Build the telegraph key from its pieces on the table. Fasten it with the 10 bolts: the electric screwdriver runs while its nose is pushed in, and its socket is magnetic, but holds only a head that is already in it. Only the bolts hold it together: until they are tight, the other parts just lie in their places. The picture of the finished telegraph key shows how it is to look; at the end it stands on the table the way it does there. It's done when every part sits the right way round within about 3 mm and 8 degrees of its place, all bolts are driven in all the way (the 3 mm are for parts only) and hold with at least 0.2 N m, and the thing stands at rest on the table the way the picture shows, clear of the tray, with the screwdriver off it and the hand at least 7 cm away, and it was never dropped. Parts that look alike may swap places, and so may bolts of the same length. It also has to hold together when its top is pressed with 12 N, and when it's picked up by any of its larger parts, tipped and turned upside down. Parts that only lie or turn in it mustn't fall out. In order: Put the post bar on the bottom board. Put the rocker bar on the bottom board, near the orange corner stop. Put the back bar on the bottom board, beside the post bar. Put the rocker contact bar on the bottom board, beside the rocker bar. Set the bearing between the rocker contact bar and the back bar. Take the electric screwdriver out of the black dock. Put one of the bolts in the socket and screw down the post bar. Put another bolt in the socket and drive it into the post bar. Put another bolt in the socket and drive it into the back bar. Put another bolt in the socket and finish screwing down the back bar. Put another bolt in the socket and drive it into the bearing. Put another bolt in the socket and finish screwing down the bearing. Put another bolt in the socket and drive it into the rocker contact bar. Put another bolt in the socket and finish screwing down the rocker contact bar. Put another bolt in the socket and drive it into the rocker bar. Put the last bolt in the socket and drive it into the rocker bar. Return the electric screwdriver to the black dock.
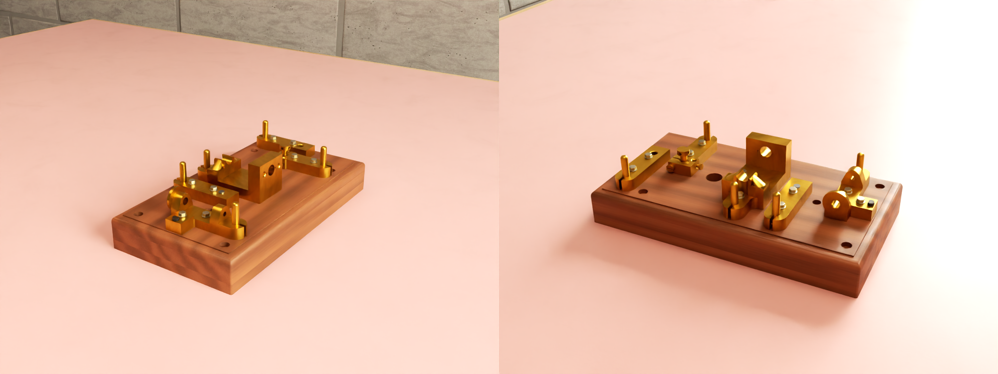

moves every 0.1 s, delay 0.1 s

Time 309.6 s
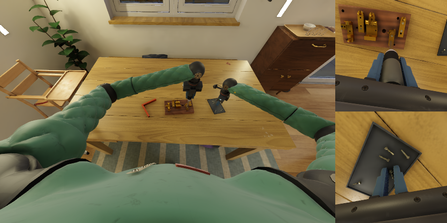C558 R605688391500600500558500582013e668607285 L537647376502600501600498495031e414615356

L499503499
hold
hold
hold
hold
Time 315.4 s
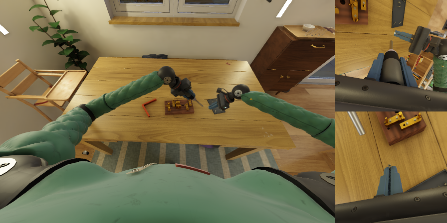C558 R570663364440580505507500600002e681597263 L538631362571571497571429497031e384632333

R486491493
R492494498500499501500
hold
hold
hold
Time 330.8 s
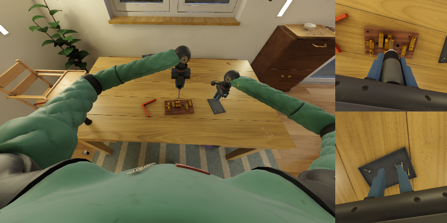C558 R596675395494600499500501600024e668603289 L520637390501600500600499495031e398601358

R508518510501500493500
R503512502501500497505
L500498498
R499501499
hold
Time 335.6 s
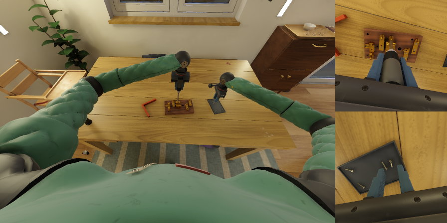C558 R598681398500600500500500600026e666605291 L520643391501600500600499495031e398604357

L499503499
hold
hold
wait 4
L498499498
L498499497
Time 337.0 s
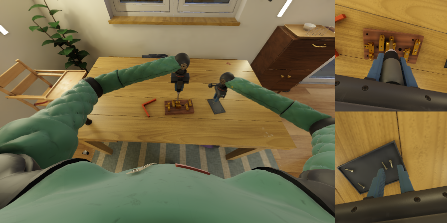C558 R598681398500600500500500600026e666605291 L520644390501600501600499495031e398605357

L499499501
L498498501
L497498500
L497498498
hold
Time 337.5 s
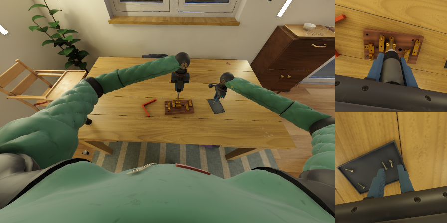C558 R598681398500600500500500600026e665605291 L519644391501600500600499495031e398605356

L499498498
L500498498
hold
L500498499
hold
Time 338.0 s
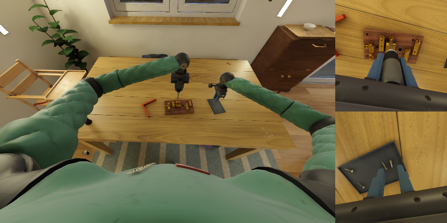C558 R598681398500600500500500600026e666605291 L519644390501600501600499495031e398605357

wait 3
L499500499
L499502499
L499503499
L499503499
hold
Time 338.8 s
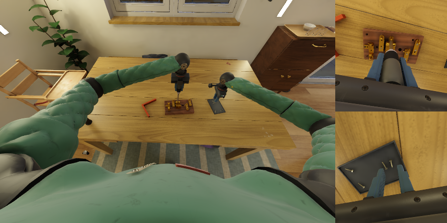C558 R598681398500600500500500600026e666605292 L520645391501600501600499495031e398605357

L498503498
hold
hold
L499502499500500501500
hold
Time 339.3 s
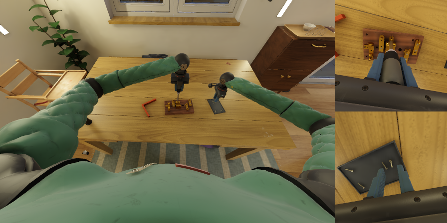C558 R598681398500600500500500600026e666605292 L520645391501600501600499495031e398606357

L499503499
hold
hold
hold
hold
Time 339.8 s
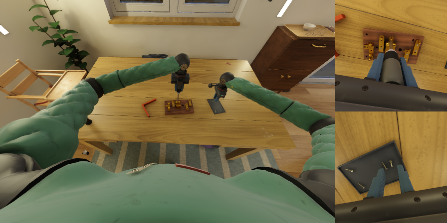C558 R598681398500600500500500600026e665605292 L520645391501600501600499495031e398606357

hold
hold
hold
Le513533486
L498503499
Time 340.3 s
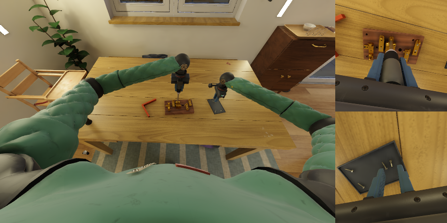C558 R598681398500600500500500600026e665605292 L520645391501600501600499495030e400610355

L498505498
L498502499
hold
hold
hold
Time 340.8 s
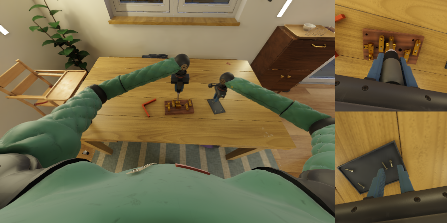C558 R598681398500600500500500600026e665605292 L519646391501600501600499495031e400614353

hold
L498503499
hold
hold
hold
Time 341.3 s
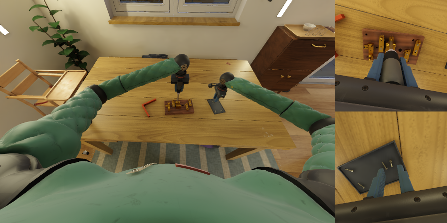C558 R598681398500600500500500600026e665605292 L519646391501600501600499495031e400614353

hold
hold
L499503499
hold
hold
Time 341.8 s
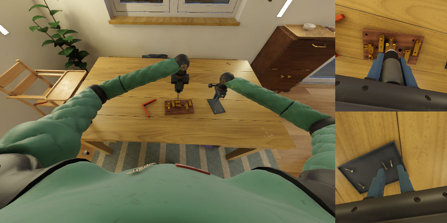C558 R598681398500600500500500600026e665605292 L520646391501600501600499495031e400614353

hold
hold
hold
hold
hold
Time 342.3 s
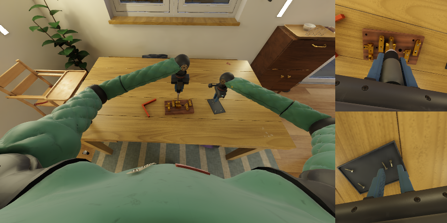C558 R598681398500600500500500600026e665605292 L520646391501600501600499495031e400614353

hold
L498503499
hold
hold
hold
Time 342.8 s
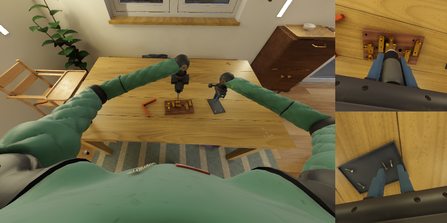C558 R598681398500600500500500600026e665605292 L519647391501600501600499495031e400614353

hold
hold
hold
hold
hold
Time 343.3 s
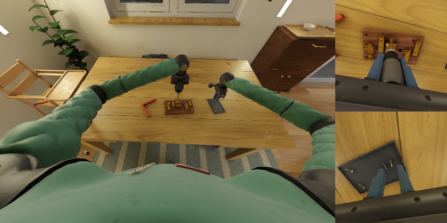C558 R598681398500600500500500600026e665605292 L519647391501600501600499495031e400614353

R498499499500500500485 L498503499
R496500499
R495501499
R494501499
R494501499
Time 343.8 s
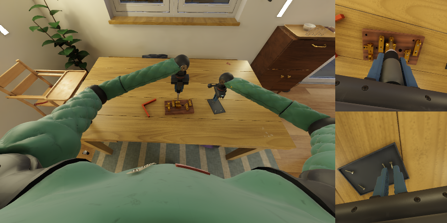C558 R596682398500600500500500600011e665606292 L519647391501600501600499495031e400614353

R495502499
R495502499 L499503499
R495502499
R495502499
R495502499
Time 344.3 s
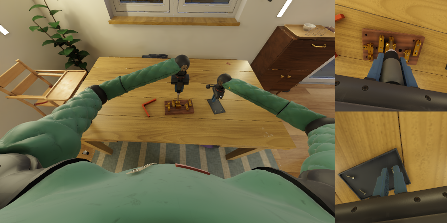C558 R594684398500600500500500600011e663607293 L520647391501600501600499496031e401614353

R496502499 L498502499
R497503499
R498503499
R499503500
R499503500
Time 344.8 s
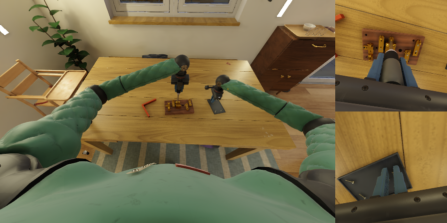C558 R593687398500600500500500600011e663608294 L520647391501600501600499495031e400614353

R499503499
R499502499
R499498499
hold
hold
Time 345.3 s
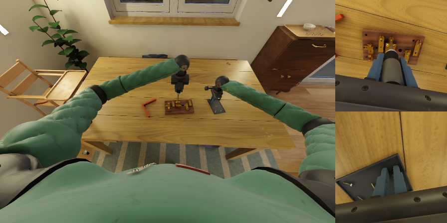C558 R593688398500600500500500600011e662609294 L520647391501600501600499495031e400614353

hold
hold
hold
R499498499500500500489
hold
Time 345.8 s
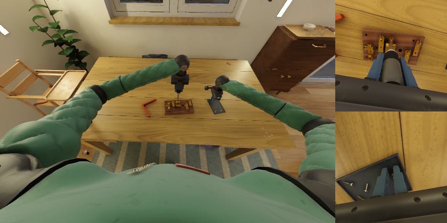C558 R593688398500600500500500600011e662609294 L520647391501600501600499495031e400614353

hold
hold
hold
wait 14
R500495499
R500491499
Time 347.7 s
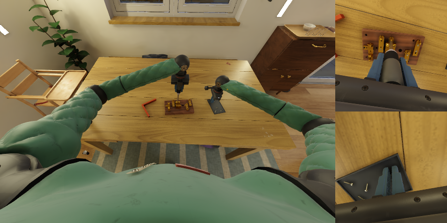C558 R593687398500600500500500600006e663608294 L520647391501600501600499495031e400614353

R500491495
R500495488
R501498484
R502498485
R502498485
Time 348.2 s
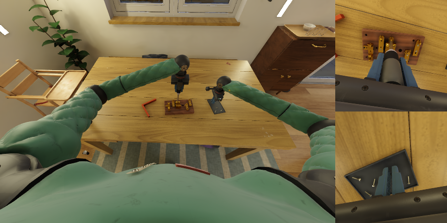C558 R594685393500600500500500600006e666607290 L520647391501600501600499495031e400614353

R502499484 L498503499
R501503489
R499506495500500500514
R498505499500500500505
R499501499
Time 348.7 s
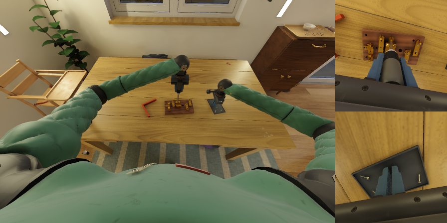C558 R594687388500600500500500600020e667607287 L520647391501600501600499495031e400614353

hold
hold
hold
hold
R503498499
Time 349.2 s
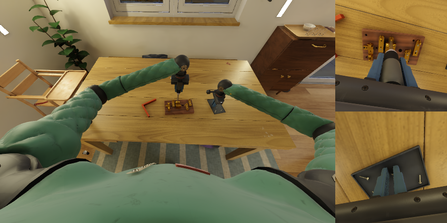C558 R594687388500600500500500600011e667606287 L520647391501600501600499495031e400614353

R508498499
R512498499
R512499499
R507500500
R502500500
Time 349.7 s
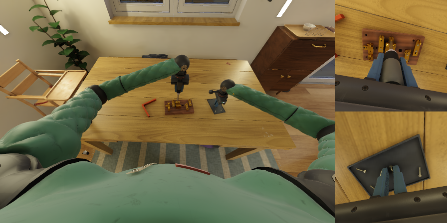C558 R599688388499600500500500600011e669605285 L519647391501600501600499495031e400614353

hold
R499499499500500499489
hold
R499499499500500500500
hold
